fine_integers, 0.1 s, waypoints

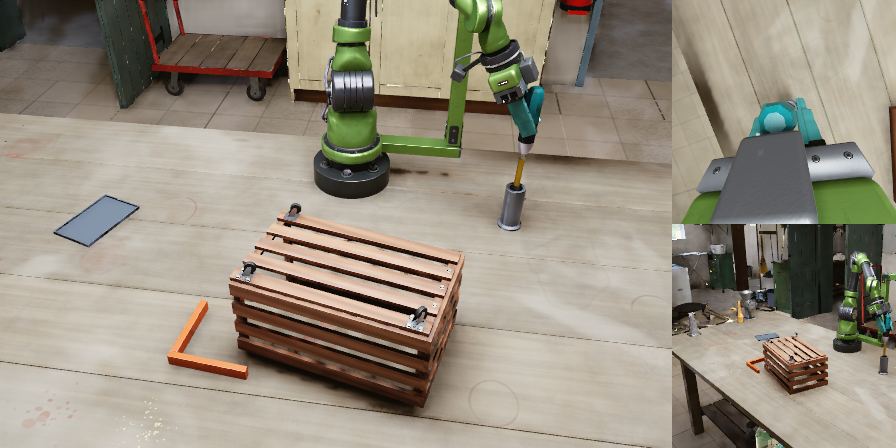R 122 343 231, 9 49 -87, 98 -18 0, 34. Camera 1207 175 805, -78 -14 -61, -16 99 -1
12163,34349,23115,-21167,-17580,-5600,3379

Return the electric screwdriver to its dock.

12116,34155,19930,-21187,-17565,-5611,0
